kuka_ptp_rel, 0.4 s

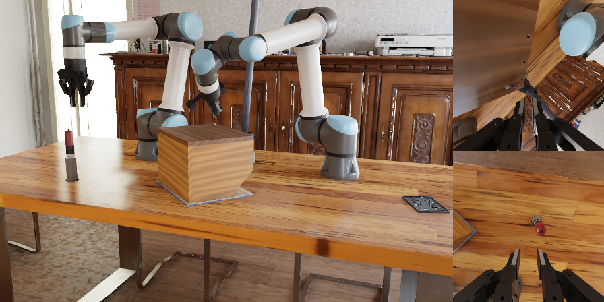R joints -27 -12 108 96 90 -33, 479 -482 302, 0 0 -100, 11 -99 0, 27. L joints 34 12 92 67 59 -18, 262 -32 261, -72 -13 -68, -42 -70 58, 10. Camera 1868 602 491, -92 -33 -22, -34 94 0

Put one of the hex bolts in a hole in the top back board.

L: PTP_REL {A1 0.37, A2 0.38, A3 -0.79, A4 -0.32, A5 1.08, A6 -16.31}
